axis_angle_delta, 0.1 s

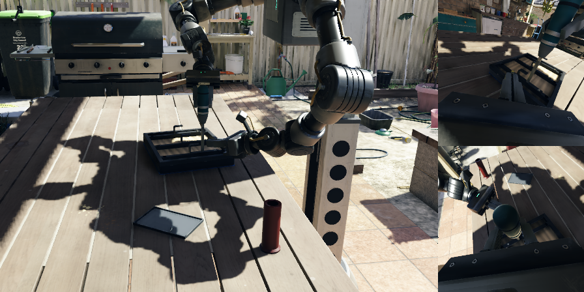R 366 140 210, 3 77 -64, 100 -3 1, 36. L 343 245 112, 79 -57 -21, -59 -81 1, 2. Base. Camera 407 1458 543, -7 -94 -34, -100 7 2

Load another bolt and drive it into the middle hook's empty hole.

right position: 0.0 0.0 1.1; rotation: -0.79 0.61 -0.07 0.1; gripper: 2.6
left position: 0.0 0.0 0.0; gripper: 0.4
base: 0.0 0.0 0.0
